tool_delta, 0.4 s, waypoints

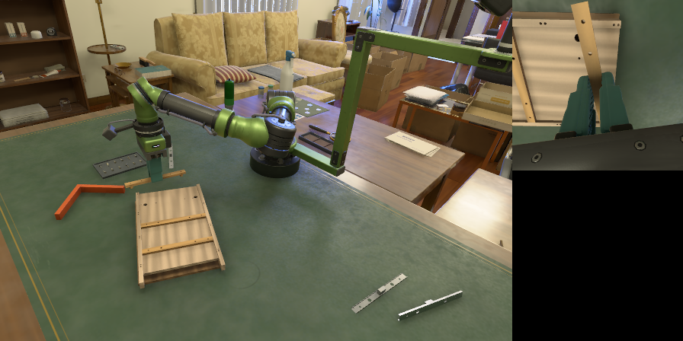R -237 470 707, 0 100 0, -50 0 87, 12. Camera 1331, 3 53 85, 100 -5 0

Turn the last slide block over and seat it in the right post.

R506464509501500522489
